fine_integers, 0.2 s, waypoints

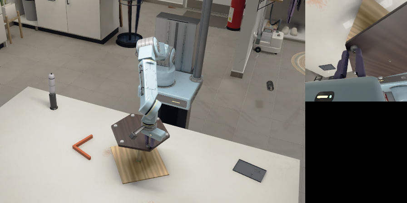R 687 155 221, 0 0 -100, -21 -98 0, 18. Base. Camera 1850 564 1266, -79 -27 -56, -36 93 6
68738,15492,22088,-31231,3368,34,1834,0,0,0

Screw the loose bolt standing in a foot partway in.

68742,15496,22085,-31229,3373,34,34,0,2,0
